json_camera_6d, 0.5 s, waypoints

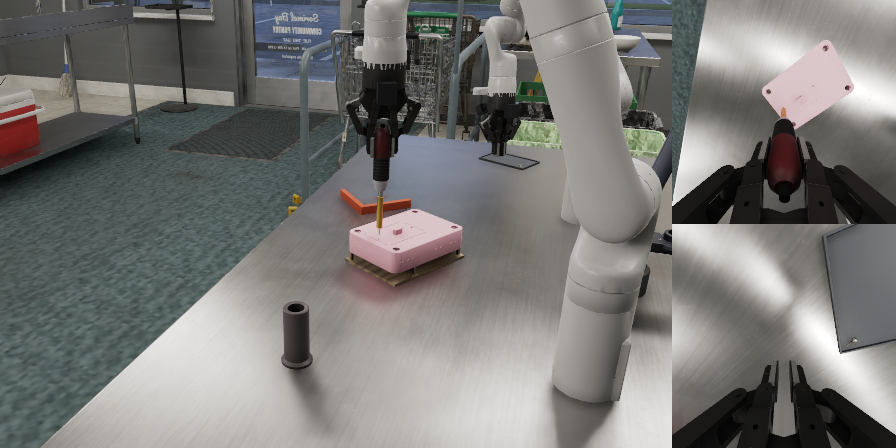R 449 -212 1797, 1 97 24, 90 -12 42, 12. L 83 -145 1173, 0 91 42, 100 -3 5, 29. Camera 579, 0 -92 -39
{"right": {"position": [0.449, -0.212, 1.797], "rotation": [-0.439, -0.213, 0.873, 0.898, -0.115, 0.424], "gripper": 0.012}, "left": {"position": [0.083, -0.145, 1.173], "rotation": [-0.059, -0.415, 0.908, 0.998, -0.026, 0.053], "gripper": 0.029}}

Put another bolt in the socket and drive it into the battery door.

{"right": {"position": [0.530, -0.225, 1.841], "rotation": [0.049, -0.392, 0.919, 0.999, 0.017, -0.046], "gripper": 0.013}, "left": {"position": [0.083, -0.146, 1.173], "rotation": [-0.059, -0.415, 0.908, 0.998, -0.026, 0.053], "gripper": 0.000}}
